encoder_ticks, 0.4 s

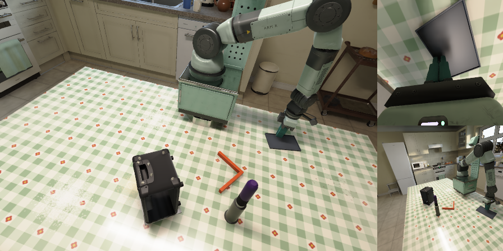R joints -77 57 12 115 134 -14 43, 22 383 19, 0 0 -100, 100 -7 0, 6. Camera 764 76 651, -70 -14 -70, -28 95 9
1176,2692,2187,3351,3567,1890,2538,6

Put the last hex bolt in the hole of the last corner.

1207,2695,2200,3340,3562,1875,2517,6
